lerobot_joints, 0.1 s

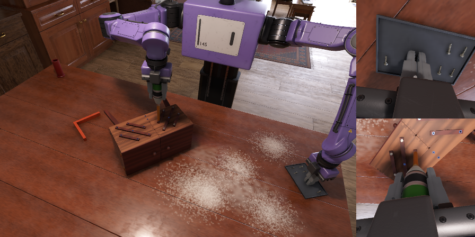R joints 91 37 101 100 -43 -127 94, 491 -115 290, 1 -1 -100, 26 -97 1, 37. L joints 124 55 0 89 -41 -39 -48, 428 508 15, 1 -2 -100, -82 -57 0, 5. Torso joints 767. Base. Camera 1066 182 785, -68 -25 -69, -38 93 3
{"right_j1.pos": 90.6, "right_j2.pos": 36.5, "right_j3.pos": 101.3, "right_j4.pos": 100.3, "right_j5.pos": -43.0, "right_j6.pos": -126.6, "right_j7.pos": 93.8, "right_grip.pos": 39, "left_j1.pos": 124.0, "left_j2.pos": 55.1, "left_j3.pos": -0.3, "left_j4.pos": 89.2, "left_j5.pos": -41.4, "left_j6.pos": -38.8, "left_j7.pos": -48.4, "left_grip.pos": 5, "t1.pos": 767.4, "forward.pos": 0.0, "left.pos": 0.0, "turn_left.pos": 0.0}

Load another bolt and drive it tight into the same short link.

{"right_j1.pos": 90.6, "right_j2.pos": 36.9, "right_j3.pos": 101.3, "right_j4.pos": 100.2, "right_j5.pos": -42.7, "right_j6.pos": -126.6, "right_j7.pos": 93.4, "right_grip.pos": 29, "left_j1.pos": 124.0, "left_j2.pos": 55.5, "left_j3.pos": -0.3, "left_j4.pos": 89.0, "left_j5.pos": -41.3, "left_j6.pos": -39.1, "left_j7.pos": -48.8, "left_grip.pos": 8, "t1.pos": 767.3, "forward.pos": 0.0, "left.pos": 0.0, "turn_left.pos": 0.0}
